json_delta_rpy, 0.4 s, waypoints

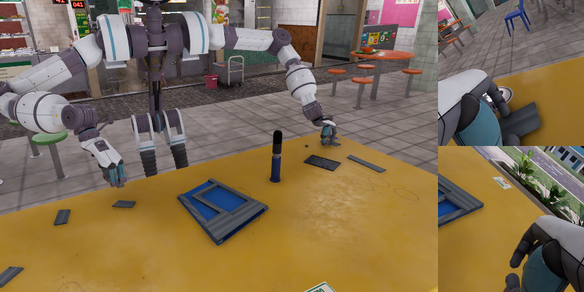R 597 -325 930, 0 0 -100, 94 34 0, 2, tips 24 42 133, 27 75 136, 9 55 93. L 406 826 760, 14 9 -99, 34 -94 -3, 21, tips 25 -30 133, 25 -85 135, 9 -56 78. Base. Camera 1529 -367 1458, -83 38 -42, 43 90 -3

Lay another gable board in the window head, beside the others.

{"right": {"position": {"x": 0.2, "y": 0.9, "z": 0.2}, "rotation": {"roll": -0.1, "pitch": 0.0, "yaw": 0.0}, "thumb": {"thumb_x": -0.1, "thumb_y": 0.2, "thumb_z": -0.1}, "index": {"index_x": -0.2, "index_y": -0.1, "index_z": -0.1}, "middle": {"middle_x": 0.0, "middle_y": 0.1, "middle_z": 0.0}}, "left": {"position": {"x": 7.9, "y": -5.4, "z": 26.4}, "rotation": {"roll": -0.4, "pitch": 0.1, "yaw": -0.9}, "grip": 0.04, "thumb": {"thumb_x": 0.7, "thumb_y": -6.8, "thumb_z": -2.9}, "index": {"index_x": 0.3, "index_y": 4.9, "index_z": -0.6}, "middle": {"middle_x": 0.0, "middle_y": 0.0, "middle_z": -0.1}}}
